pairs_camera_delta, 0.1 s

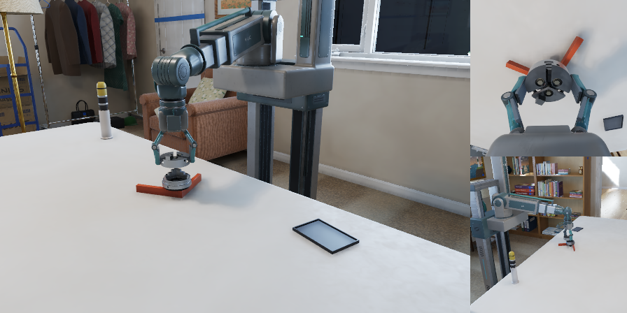R -157 9 1005, 0 95 31, 98 -6 19, 75. Base. Camera 405, 0 -95 -31

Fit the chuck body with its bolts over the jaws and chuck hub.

position x=+5 y=+10 z=-16 rotation rx=-0.8 ry=+0.0 rz=+0.3 grip=-11
